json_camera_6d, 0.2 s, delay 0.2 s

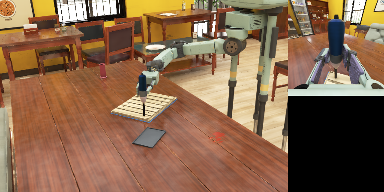R -3 -28 1443, -28 54 -79, -96 -8 28, 37. Base. Camera 690, -5 -92 -39
{"arm": {"position": [-0.003, -0.028, 1.443], "rotation": [-0.090, -0.835, -0.542, -0.957, -0.078, 0.279], "gripper": 0.037}, "base": [0.000, 0.000, 0.000]}

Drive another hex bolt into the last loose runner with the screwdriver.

{"arm": {"position": [-0.003, -0.023, 1.445], "rotation": [-0.095, -0.829, -0.551, -0.957, -0.076, 0.279], "gripper": 0.020}, "base": [0.000, 0.000, 0.000]}
